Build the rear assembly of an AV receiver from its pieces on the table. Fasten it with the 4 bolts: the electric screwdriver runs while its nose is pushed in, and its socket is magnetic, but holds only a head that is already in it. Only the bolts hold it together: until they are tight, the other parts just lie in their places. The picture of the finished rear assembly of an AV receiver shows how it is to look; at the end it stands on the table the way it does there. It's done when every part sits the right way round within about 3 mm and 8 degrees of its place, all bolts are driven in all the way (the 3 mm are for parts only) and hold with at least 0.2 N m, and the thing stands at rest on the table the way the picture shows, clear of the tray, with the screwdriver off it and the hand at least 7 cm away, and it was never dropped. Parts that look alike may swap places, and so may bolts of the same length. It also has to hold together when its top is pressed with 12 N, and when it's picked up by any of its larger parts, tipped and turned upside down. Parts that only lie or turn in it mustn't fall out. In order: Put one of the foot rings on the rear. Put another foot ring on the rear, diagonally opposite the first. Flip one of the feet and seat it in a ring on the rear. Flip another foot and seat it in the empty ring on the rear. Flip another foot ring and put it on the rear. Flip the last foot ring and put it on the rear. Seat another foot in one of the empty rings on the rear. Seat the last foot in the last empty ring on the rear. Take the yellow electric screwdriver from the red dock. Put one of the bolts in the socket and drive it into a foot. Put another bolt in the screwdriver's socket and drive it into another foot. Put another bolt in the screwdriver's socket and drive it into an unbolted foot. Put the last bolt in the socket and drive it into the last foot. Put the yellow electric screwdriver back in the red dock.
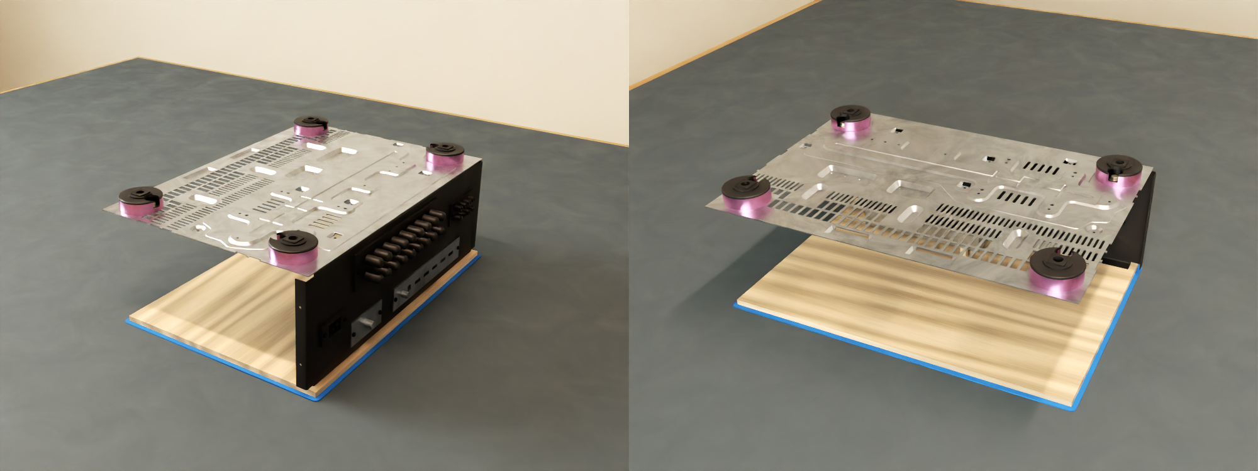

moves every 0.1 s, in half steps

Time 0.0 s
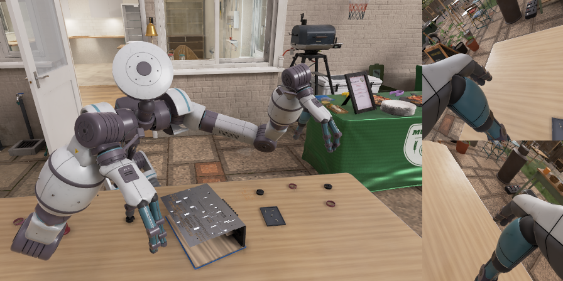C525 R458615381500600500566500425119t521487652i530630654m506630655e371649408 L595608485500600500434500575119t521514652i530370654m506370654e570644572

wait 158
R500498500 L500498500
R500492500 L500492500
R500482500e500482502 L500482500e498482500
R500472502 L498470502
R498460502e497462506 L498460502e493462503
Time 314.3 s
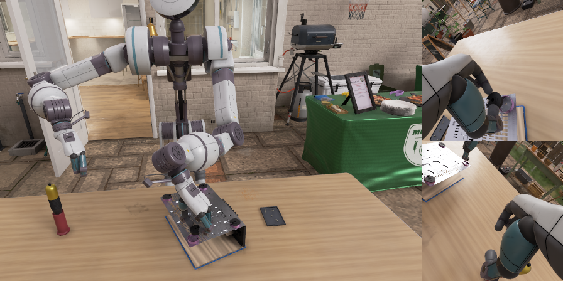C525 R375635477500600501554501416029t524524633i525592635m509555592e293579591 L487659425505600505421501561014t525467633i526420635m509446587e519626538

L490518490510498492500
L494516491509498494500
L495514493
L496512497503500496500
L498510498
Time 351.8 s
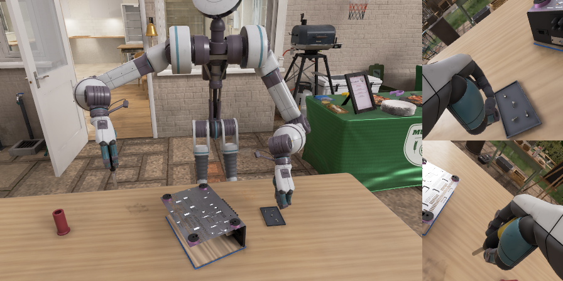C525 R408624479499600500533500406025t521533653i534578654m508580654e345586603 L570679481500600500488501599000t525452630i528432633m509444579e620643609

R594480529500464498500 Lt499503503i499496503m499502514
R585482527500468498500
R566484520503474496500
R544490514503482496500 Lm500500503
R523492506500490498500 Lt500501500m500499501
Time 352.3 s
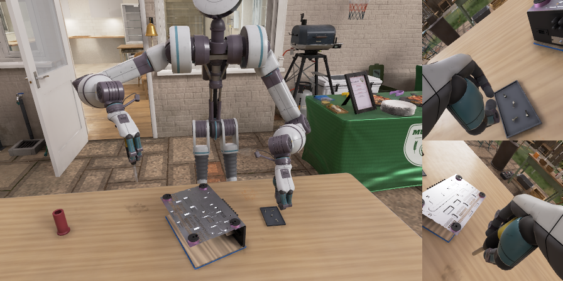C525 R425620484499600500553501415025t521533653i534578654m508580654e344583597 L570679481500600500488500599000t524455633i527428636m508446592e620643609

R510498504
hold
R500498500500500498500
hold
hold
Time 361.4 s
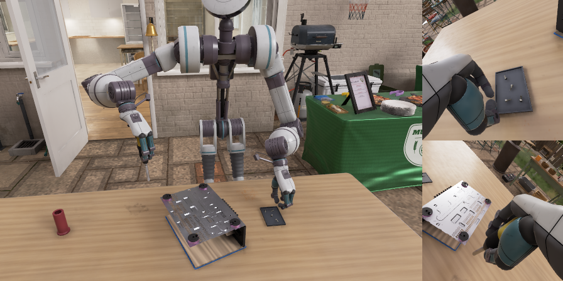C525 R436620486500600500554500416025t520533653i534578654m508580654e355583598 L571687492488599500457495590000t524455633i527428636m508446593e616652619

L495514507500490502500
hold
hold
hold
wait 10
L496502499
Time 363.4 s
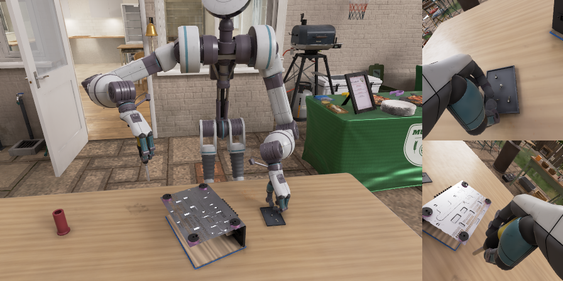C525 R436621486500600500554500416025t520533653i534578654m508580654e355583598 L566691491487599501455494589000t524455633i527428636m508446593e609654618

L485516491500502500500
L493508495e501498494
L498506500
hold
L500502502
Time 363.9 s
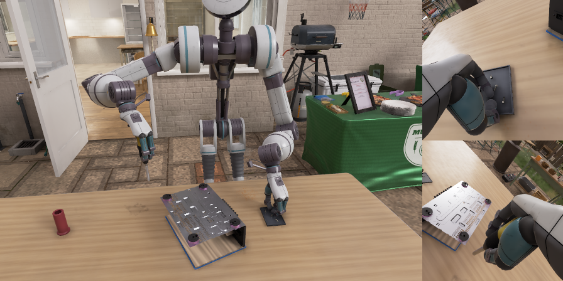C525 R436620486500600500554500416025t520533653i534578654m508580654e355583598 L564693489488599501455494589000t524455633i527428636m508446593e609654616

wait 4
L500502500
L500504500
L500506500
L500506502i500499500
L500506502
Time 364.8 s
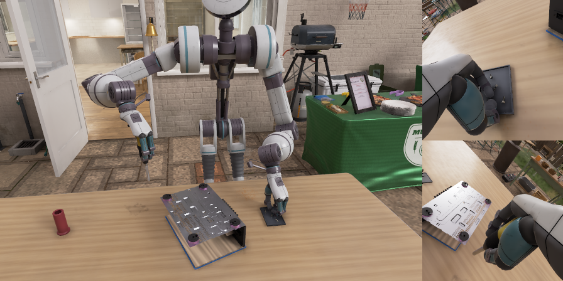C525 R436621486500600500554500416025t520533653i534578654m508580654e355583598 L564694489487599500455494589000t524455633i527428635m508446593e609654617

Lt500499500i500500501
Lt500498499i500501500m500500499
Lt501496498i501503499m500500497
Lt501495498i501504499m500501496
Lt500498499i500502500m500500496
Rm501484493 Lt500498499i500502500m500500496
Lt500498500i500502500m501500496
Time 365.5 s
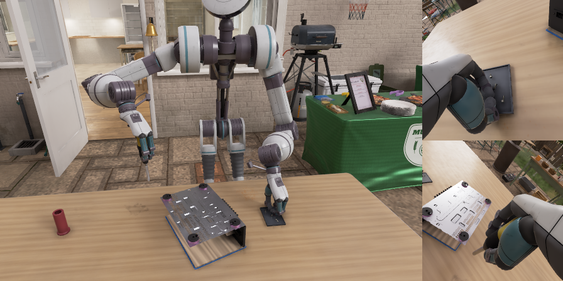C525 R436621486500600500554500416025t520533653i534578654m508580654e355583598 L564694489487599501455494589000t524451631i528432633m508446588e609654617

Rm500484493 L500504500m501500496
Lt500497500m500500496
L500506500i500502500m500500496
Lm500500496
hold
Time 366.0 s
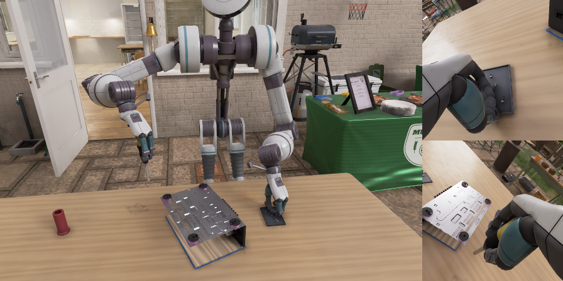C525 R436620486500600500554500416025t520533653i534577654m509580653e355583598 L564694489487599500455494589000t524450632i528433633m509446581e609654617

Lm500499498
Lt500497499m500499498
hold
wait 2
Le390534535
hold
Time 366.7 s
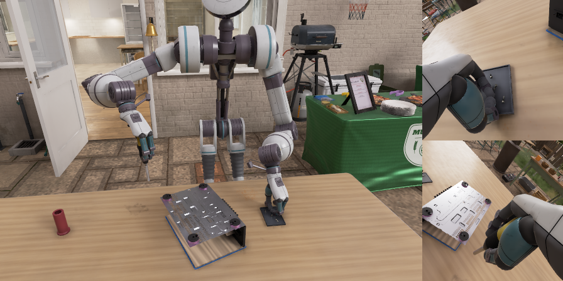C525 R436620486500600500554500416025t520533653i534577654m509580653e355583598 L565694489488599500456494589000t524450632i528433634m509445578e604656618

L497506506
L502504502t501499500i500501500m500500502
Lm500500504
Rt505533489
L500506500m500500503
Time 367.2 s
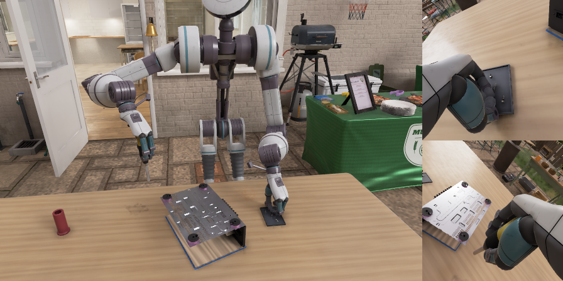C525 R436620486500600500554500416025t520533653i534577654m509580653e355583598 L564694489487599500455494589000t524450632i528433633m509445582e595659621

hold
hold
Lm500501501
hold
Lt500499500
hold
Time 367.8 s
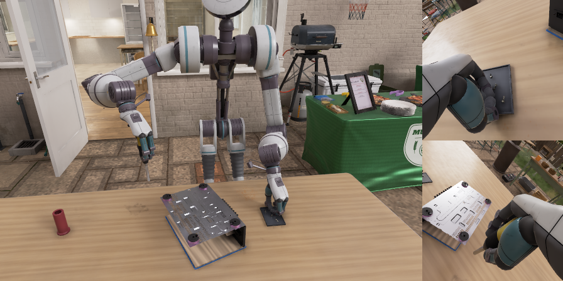C525 R436620486500600500554500416025t521533653i534577654m509580653e355583598 L564694489488599500455494589000t524450632i528433633m509446584e595659621

Le464508508
hold
L498502502e494502501
L500496500e526494492
L502488500i500501500e530492489
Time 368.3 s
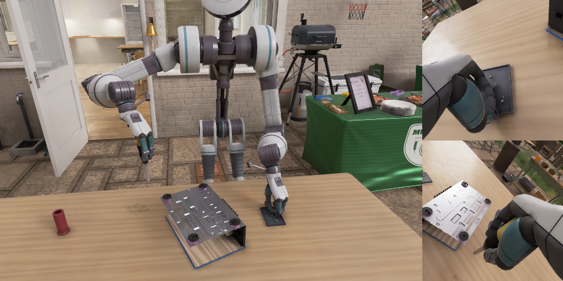C525 R436620486500600500554500416025t521533653i534577654m509580653e355583598 L564694489488599501455494589000t524450632i528433634m509446584e593659622

L502482500e528492489
L500482502
Ri497485495 L498488502
hold
hold
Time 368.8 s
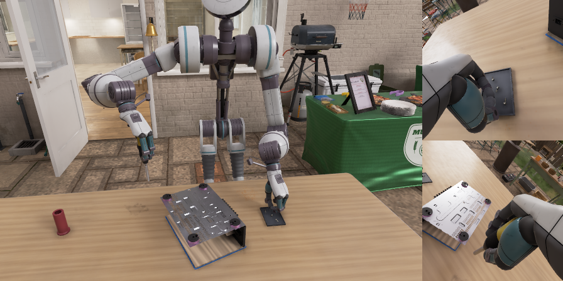C525 R436620486500600500554500416025t521533653i534577654m509580653e355583598 L564691489488599501455494589000t524450632i528433634m509446584e596658620

hold
hold
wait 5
L500498500500500498500
L500496502501502496500
L500492502501504494500
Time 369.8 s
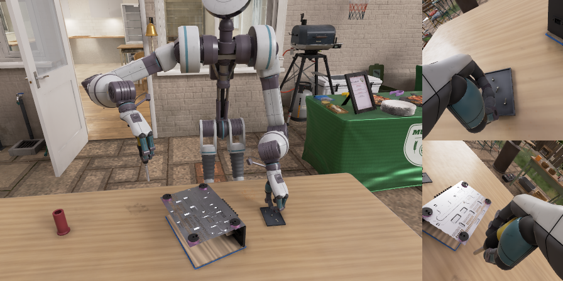C525 R436620486500600500554500416025t521533653i534578654m509580653e355583598 L564690490489599501456494590000t524450632i528433634m509446584e596658620

L500492502504506490500
L500488502504506489500
L498484502505508485500
L497484504505508485500
L497484504503510482500
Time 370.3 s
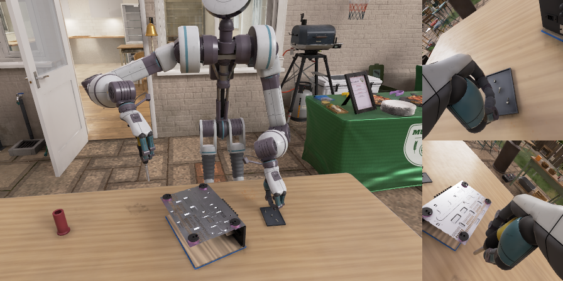C525 R436620486500600500554500416025t521533653i534578654m509580653e355583598 L564687490501600505461496592000t524450632i528433634m509446584e598657616

L497484504503510482500
L497482504503510482500
L495484505505508485500
L497486506505508485500
L495484505503510484500
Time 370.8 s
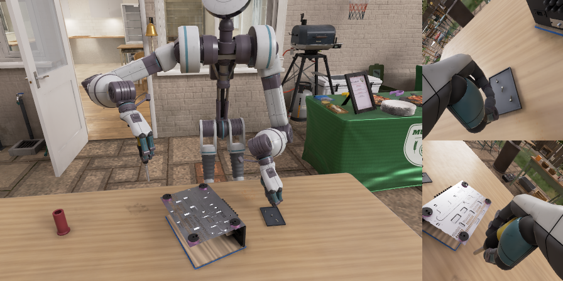C525 R436621486500600500554500416025t521533653i534578654m509580653e355583598 L564683491515599507467499595000t524450632i528433634m509446584e600656612

L497482506501510484500
L497484508503510482500t500498500i500502500e515494484
L499486506503508482500i500502499m500499499
L497486506503508484500t501497499i501503499m500499498
L497486506501508484500t501496498i501504498m500499497
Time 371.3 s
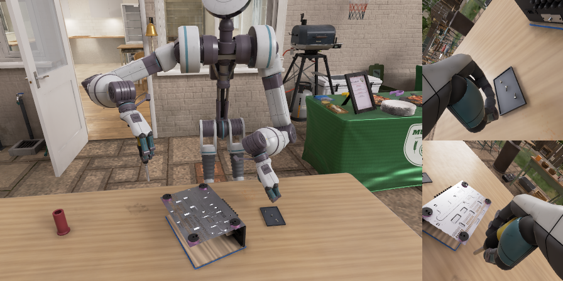C525 R436620486500600500554500416025t521533653i534578654m509580653e355583598 L564679493529595506475502597000t524449632i528433634m509445583e603655608

L497486508501510484500m500500497
L498486510501510484500t500498499i500502499m500500499
L498486510501510484500m500500501
L498486510501508482500m500500502
L497486508501508482500m500501502
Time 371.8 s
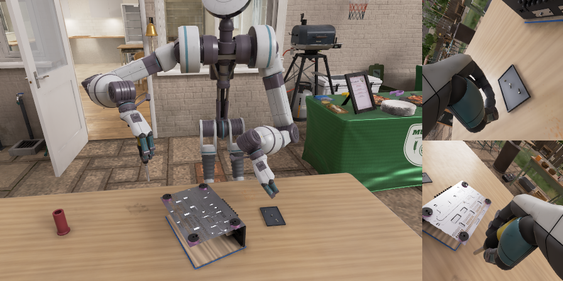C525 R436620486500600500554500416025t521533653i534578654m509580653e355583598 L564675495545589503484504599000t524449632i528434634m509445582e605654607

L497486508499508484500m500501502
L498488510499510484500
L498490512501510484500
L498488510499508484500
L498488510499508484500e516492493
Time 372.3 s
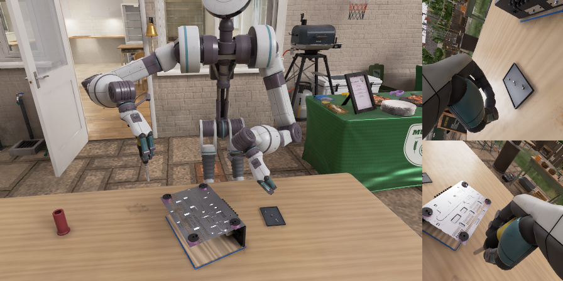C525 R436620486500600500554500416025t521533653i534578654m509580653e355583598 L564671497557582498493507599000t524449632i528434634m509446583e608653605

R504492501 L498488510499508484500
R510484502500498500500 L500488510499508484500
R524468504502494500500m499485494 L498490514498508486500
R537452507504490501500 L500490512499508484500
R553436509504486501500e517518448 L500492512498510486500
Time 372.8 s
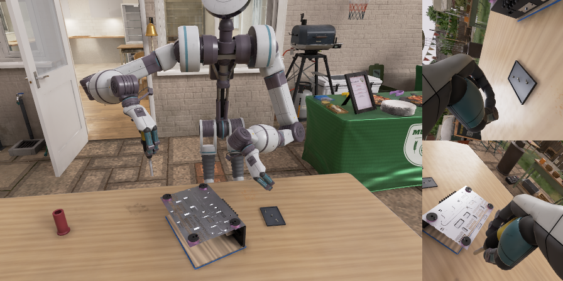C525 R440615487500600501557501418025t521533653i534578654m508580653e355581594 L564668499567574493500509600000t524449632i528434634m509446583e611651604

R565432511506484501500m500485494e540560432 L502492513498508486500
R577432514506482501500e549560419 L500494514498508486500
R583430513506482503500 L498490510497508485500
R587436513506482503500 L500494512497508485500
R597444515506482501500 L501498516497508485500
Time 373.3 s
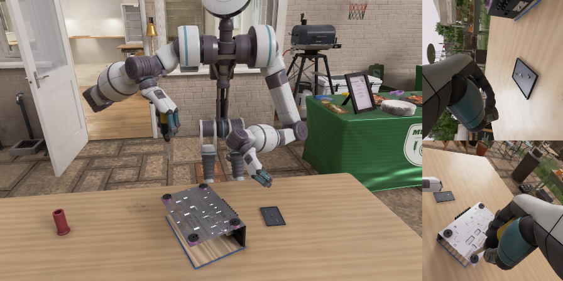C525 R460598490497600506569506428025t521533653i534578654m508580653e365590575 L564666503576563486510511599000t524449632i528434634m509446583e615650605

R602448518506482501500t504533489 L499494516497508485500
R606454519506482503500e576526392 L500494514497508485500
R608462521506480503500 L502494514497508485500
R612468520506480503500 L501496516497508485500
R612474520506482503500 L501494516495508485500
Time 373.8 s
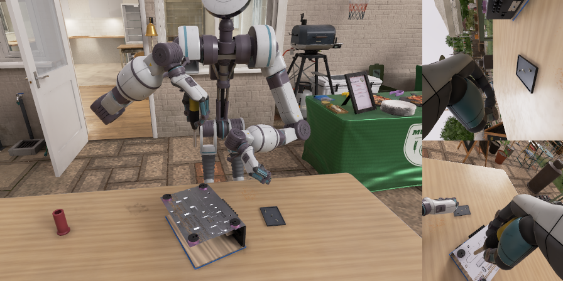C525 R484589495493599509579511439025t521533653i534578654m508580653e384595548 L564664506582554479518512598000t524449632i528434634m509446583e619649606

R612482520506482503500 L499496516494508487500
R614490522506480501500e579488420 L501498516494508487500e524490502
R614494524506480501500e574480426 L501498518497510485500
R614500524504482503500 L501496516495510485500
R614510522504482503500 L499498516495508485500
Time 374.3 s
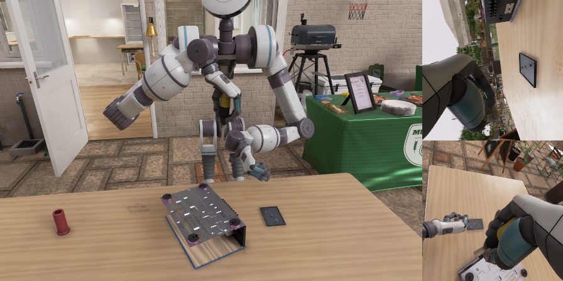C525 R512587500488599513587516454025t521534653i534578654m508580654e405593528 L564663509586542470527514595000t524449632i528434634m509446583e624647607

R614516520504482503500 L501500516494508487500
R613522518504480503500e593504454 L501500516494508487500
R610528519504480503500e588498461 L501500518494508487500
R606536519504482503500 L503500517495508485500
R604544518504482503500t503532489 L503502519495508485500
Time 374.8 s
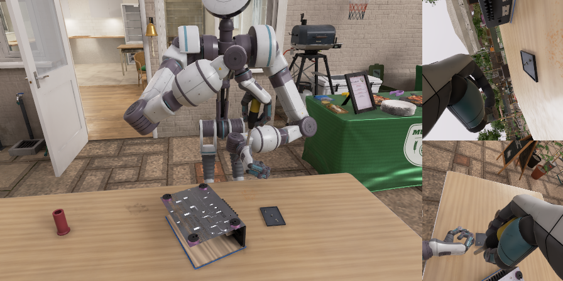C525 R543595505482597514593522471025t521534653i534578654m508580654e430594516 L565662514588528461536515592000t524449632i528434634m509446583e628645610

R602554518504482503500 L501504518494508487500
R598558517504482503500 L501502516492508486500
R593564516502482502500 L502500514494506489500
R584572517502480502500 L500502512495506491500
R576578516502482502500t504532489 L501502508497504493500
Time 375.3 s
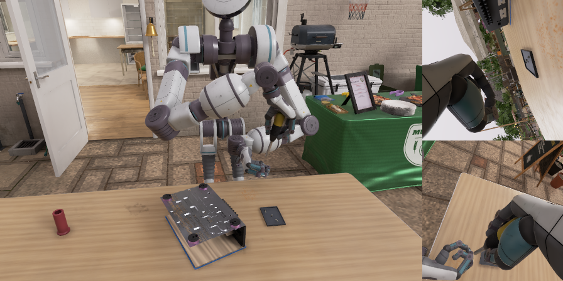C525 R564609509476596514596526486025t520534653i534578654m508580654e451600514 L565662517587518455543516589000t524449632i528434634m509446583e631643612

R567578514502484502500 L501500504497502495500
R553572509502486502500
R537558507500490502500
R520542503500494500500
R510524504
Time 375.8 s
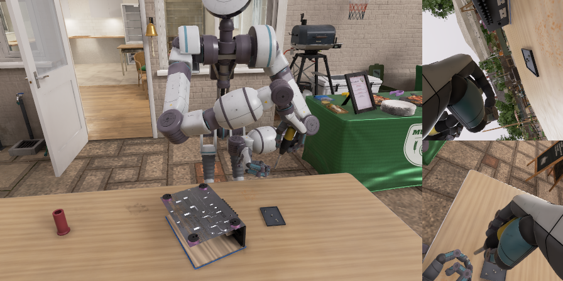C525 R576626511472595512596529497025t520534653i534578654m508580654e462605516 L565662517587516454544516588000t524449632i528434634m509446583e632643612

R502514500
R500504500
hold
hold
R500498500
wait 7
R498498502
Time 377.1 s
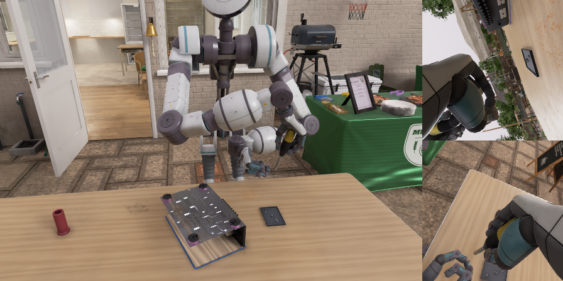C525 R576628511472595512596528497025t520534653i534578654m508580654e461606517 L565662517587516454544516588000t524449632i528434634m509446583e632643612

R495498503
R491500506
R486500510
R482502511
R482502511
